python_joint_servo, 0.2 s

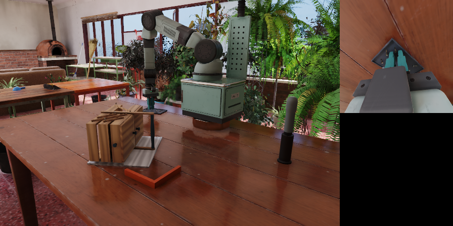R joints 75 58 -17 111 51 19 -25, 6 -460 780, 0 0 -100, -95 32 0, 12. Camera 1039 683 1165, -70 -66 -27, -68 73 -1
arm.servo_j([1.312, 1.014, -0.296, 1.942, 0.890, 0.329, -0.442])
arm.gripper.move(0.012)

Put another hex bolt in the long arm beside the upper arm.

arm.servo_j([1.315, 1.020, -0.291, 1.939, 0.892, 0.324, -0.444])
